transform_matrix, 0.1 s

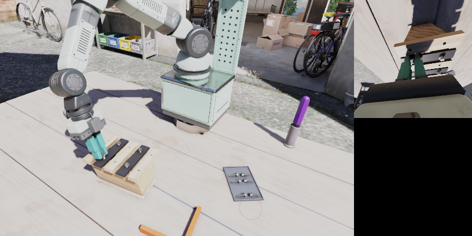R 501 -57 134, -1 33 -94, -99 -12 -3, 14. Camera 817 419 596, -72 -45 -53, -55 84 2
matrix: 0.125 -0.992 -0.013 0.501 -0.936 -0.122 0.331 -0.057 -0.330 -0.029 -0.944 0.134; gripper: 0.014

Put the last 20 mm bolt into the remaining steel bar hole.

matrix: 0.125 -0.992 -0.014 0.501 -0.936 -0.122 0.330 -0.057 -0.329 -0.028 -0.944 0.134; gripper: 0.029
